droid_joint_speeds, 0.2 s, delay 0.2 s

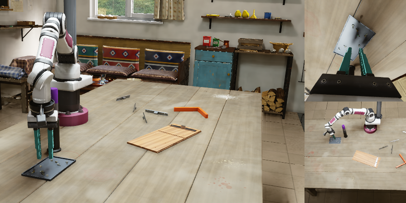R joints 69 58 68 -21 73 156, 172 -449 804, -6 13 -99, -90 -43 0, 23. Camera 752 -1339 1242, -26 93 -25, 96 28 4

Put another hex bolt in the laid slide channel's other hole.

[0.01, 0.03, -0.04, 0.00, 0.02, -0.01, 0.72]
